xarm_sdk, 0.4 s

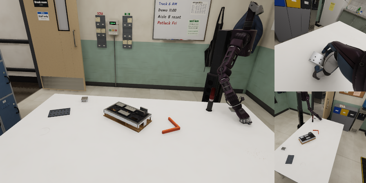R 356 -504 0, 20 34 -92, 86 -50 0, 30, tips 13 10 91, 13 69 91, 5 37 62, -9 33 56, -18 33 50. Base. Camera 587 -1768 671, -68 61 -41, 66 75 2
arm.set_servo_cartesian([356.3, -504.0, -0.4, -179.9, -23.0, 59.7])
arm.set_gripper_position(319)
arm.move_thumb(12.8, 10.0, 90.8)
arm.move_index(12.8, 68.9, 91.0)
arm.move_middle(5.3, 36.7, 62.4)
arm.move_ring(-8.6, 33.4, 55.7)
arm.move_little(-17.9, 32.8, 50.0)
base.move(0.0, 0.0, 0.0)

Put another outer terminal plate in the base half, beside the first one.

arm.set_servo_cartesian([356.2, -503.8, -0.1, -180.0, -23.1, 59.7])
arm.set_gripper_position(260)
arm.move_thumb(13.2, 13.9, 90.8)
arm.move_index(12.8, 63.9, 92.0)
arm.move_middle(5.3, 36.8, 62.8)
arm.move_ring(-8.6, 33.4, 55.8)
arm.move_little(-17.8, 32.7, 50.0)
